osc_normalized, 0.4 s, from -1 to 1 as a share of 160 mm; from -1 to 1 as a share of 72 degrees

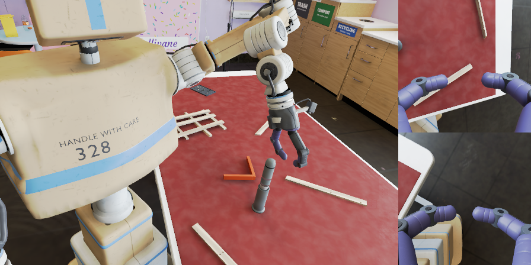R 400 -293 339, 42 0 -91, -6 -100 -2, 18, tips 0 -18 130, 0 17 131. L 399 291 344, 42 0 -91, 79 -49 37, 38, tips 0 28 130, 0 -27 131. Base. Camera 568 -247 758, -55 62 -56, 72 70 6

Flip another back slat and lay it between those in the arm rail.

[0.002, -0.002, -0.321, 0.000, 0.000, 0.000, 0.71, 0.000, 0.000, 0.000, 0.000, 0.000, 0.000, 0.002, 0.000, -0.321, 0.000, 0.000, 0.000, 0.40, 0.000, 0.000, 0.000, 0.000, 0.000, 0.000, 0.000, 0.000, 0.000]
